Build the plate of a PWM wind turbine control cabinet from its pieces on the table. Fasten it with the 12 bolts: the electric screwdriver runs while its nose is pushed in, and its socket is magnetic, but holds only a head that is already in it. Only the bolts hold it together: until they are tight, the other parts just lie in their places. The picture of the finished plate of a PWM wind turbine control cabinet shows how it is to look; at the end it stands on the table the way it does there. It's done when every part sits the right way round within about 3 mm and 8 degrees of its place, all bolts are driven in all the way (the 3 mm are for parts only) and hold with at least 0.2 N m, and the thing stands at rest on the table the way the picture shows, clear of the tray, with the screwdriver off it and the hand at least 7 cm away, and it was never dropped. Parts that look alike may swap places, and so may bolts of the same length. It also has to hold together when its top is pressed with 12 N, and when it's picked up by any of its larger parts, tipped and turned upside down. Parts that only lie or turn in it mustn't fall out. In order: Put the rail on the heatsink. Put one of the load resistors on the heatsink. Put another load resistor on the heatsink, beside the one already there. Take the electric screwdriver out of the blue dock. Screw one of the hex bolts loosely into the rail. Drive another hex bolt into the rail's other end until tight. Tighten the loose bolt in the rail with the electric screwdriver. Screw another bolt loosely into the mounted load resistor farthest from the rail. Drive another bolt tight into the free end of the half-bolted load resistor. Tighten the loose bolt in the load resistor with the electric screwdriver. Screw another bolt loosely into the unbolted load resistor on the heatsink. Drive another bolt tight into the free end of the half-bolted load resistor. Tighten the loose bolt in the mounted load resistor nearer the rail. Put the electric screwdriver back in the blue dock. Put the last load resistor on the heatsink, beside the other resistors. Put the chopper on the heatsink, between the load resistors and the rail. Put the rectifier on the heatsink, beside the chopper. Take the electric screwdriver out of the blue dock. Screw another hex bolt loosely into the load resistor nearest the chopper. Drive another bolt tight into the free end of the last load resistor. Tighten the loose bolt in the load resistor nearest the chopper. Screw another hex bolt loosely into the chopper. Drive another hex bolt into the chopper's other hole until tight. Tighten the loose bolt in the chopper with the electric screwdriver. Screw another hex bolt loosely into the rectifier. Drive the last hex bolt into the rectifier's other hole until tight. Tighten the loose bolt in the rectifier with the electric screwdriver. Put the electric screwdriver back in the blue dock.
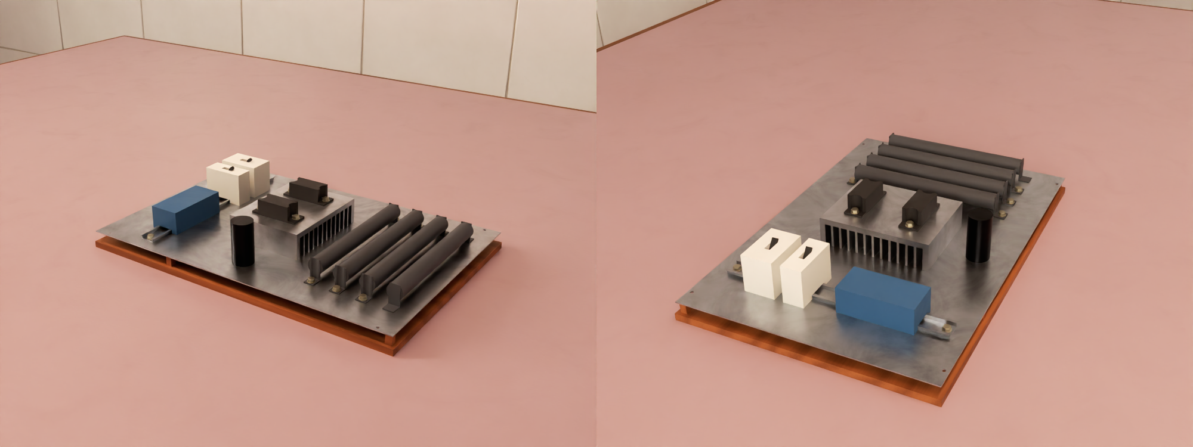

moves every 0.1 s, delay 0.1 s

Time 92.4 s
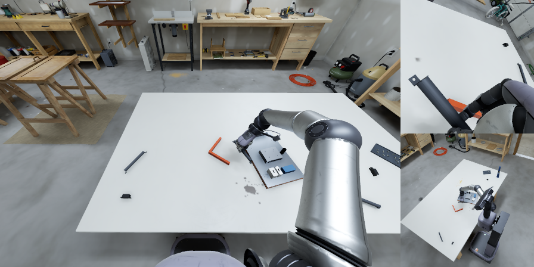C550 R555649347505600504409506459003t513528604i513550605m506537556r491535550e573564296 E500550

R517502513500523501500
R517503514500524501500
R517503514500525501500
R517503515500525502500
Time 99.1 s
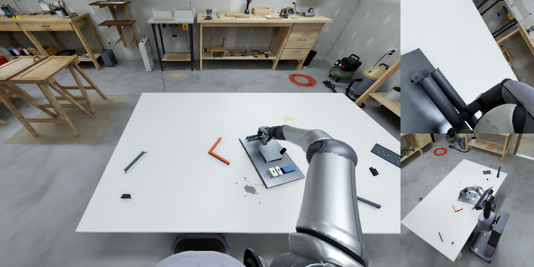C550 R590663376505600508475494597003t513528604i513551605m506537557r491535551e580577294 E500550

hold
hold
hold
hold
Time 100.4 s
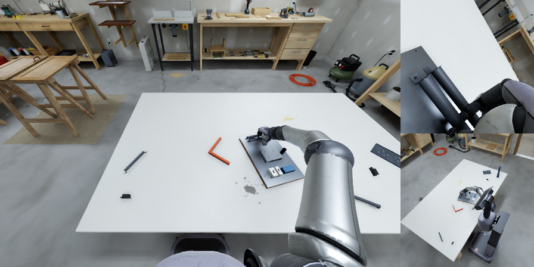C550 R590664376506600507474494596003t513528604i513551605m506537557r491535551e580579294 E500550

Rt500498500i500502500
Rt500498500
hold
Ri500502500
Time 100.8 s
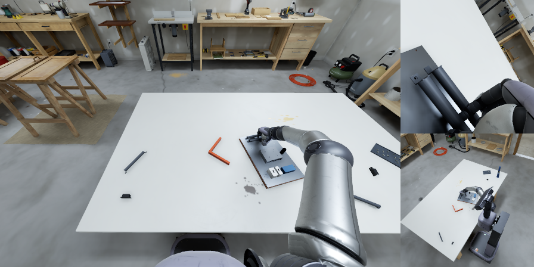C550 R590665377506600508474494596006t513526605i513552605m506537557r491535551e580579294 E500550

hold
Ri500503500
R499498500
hold
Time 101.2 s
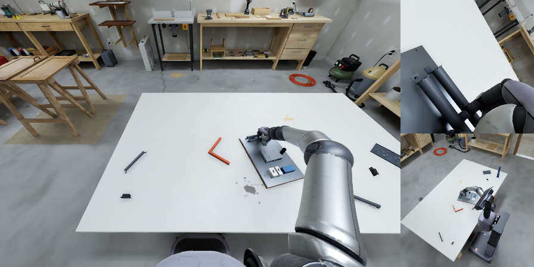C550 R590665376506600507474494596007t513525604i513552605m506537557r491535551e580579294 E500550

R499496500i499503501
R499494500
R499492500i499503501
R499489500
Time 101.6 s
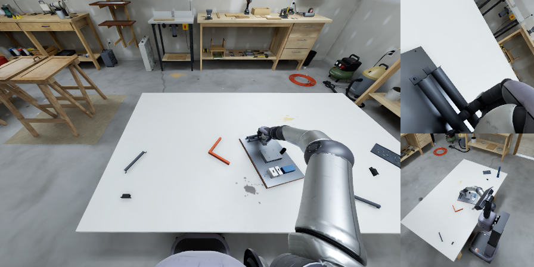C550 R590664377506600507474494596007t513525604i513553605m506537557r491535551e580578294 E500550

R499483500
R500478499m500500501r500500501
R505473500i500499500m500500503r500499503
R509471501m500500504r500499503
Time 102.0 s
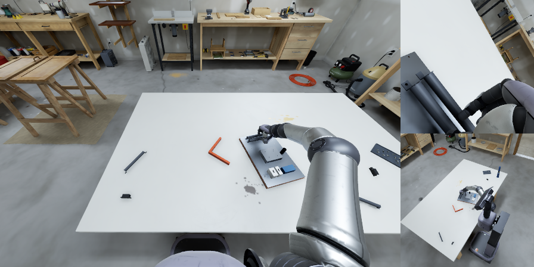C550 R590660377506600508474494596008t513525604i512555606m506537557r491535551e580575294 E500550

R510475502t500499500m499500504r500499503
R507482502r500500502
hold
R501495500m500500501
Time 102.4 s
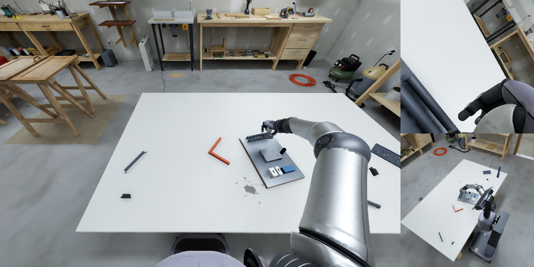C550 R593652377506600507474494596008t513525605i513554606m505537561r491534554e580570293 E500550

hold
hold
hold
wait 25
B499496500
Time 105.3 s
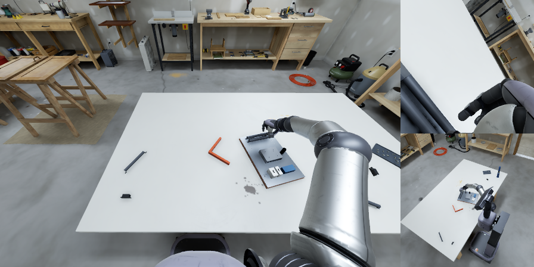C550 R593651378506600507474494597009t513524605i513554606m505537562r491534555e580570293 E500550

B496489500
B493480500
B490472501
B488465501
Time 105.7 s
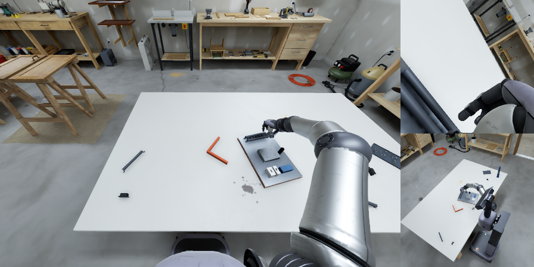C550 R594651377506600507474494597009t513524605i513554606m505537562r491534555e581570292 E500550

B485459500
B483453500
B481447501
B480442501
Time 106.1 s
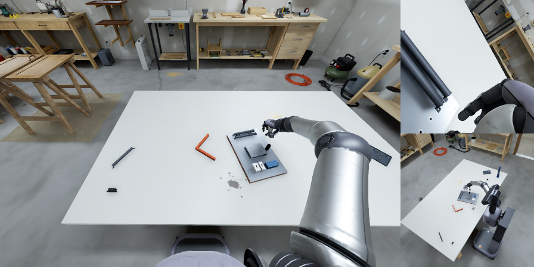C550 R594651377506600507474494597009t513524605i513554606m505537562r491534555e581570293 E500550

B479439501
B478436501
B477434501
B477434501
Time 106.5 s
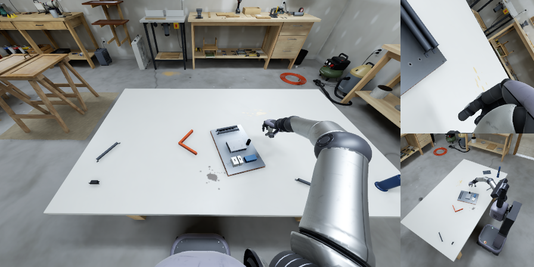C550 R593651378506600507474494597009t513524605i513554606m505537562r491534555e580570293 E500550

B477435501
B477436501
B478437501
B479441501
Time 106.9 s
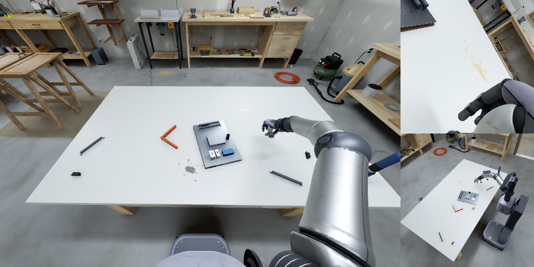C550 R593651378506600507474494596009t513524605i513554606m505537562r491534555e580570293 E500550

B481445501
B483450501
B485456500
B487463500
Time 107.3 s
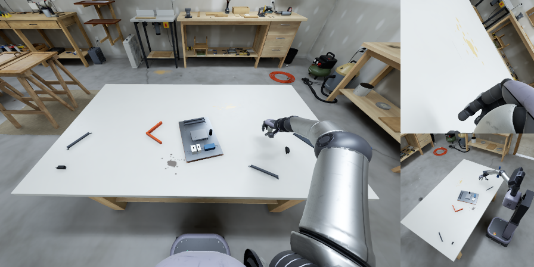C550 R593651378506600508474494596009t513524605i513554606m505537562r491534555e580570293 E500550

B489470500
B492478501
B495486501
B498493500
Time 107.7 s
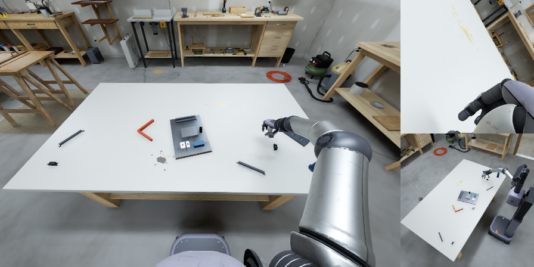C550 R592651378505600508474494596009t513524605i513554606m505537562r491534555e579569293 E500550

hold
hold
hold
hold
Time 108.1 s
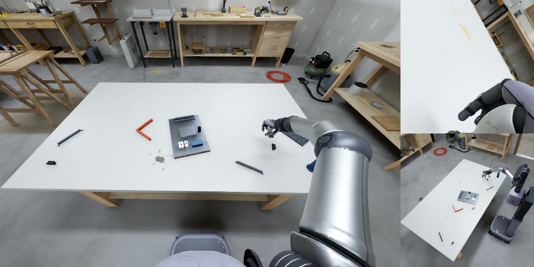C550 R593651378506600507474494596009t513524605i513554606m505537562r491534555e580569293 E500550

hold
hold
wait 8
R499499498t500498500i500503500
R499499497500501500500
